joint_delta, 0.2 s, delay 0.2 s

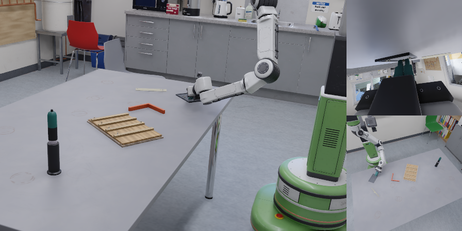R joints -120 39 135 90 -99 -41 -86, 659 -2 29, 49 -68 -54, 81 58 0, 6. Torso joints 540. Base. Camera 59 2062 682, 30 -89 -34, -94 -34 7

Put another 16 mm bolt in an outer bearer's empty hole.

R538560454589550504422499
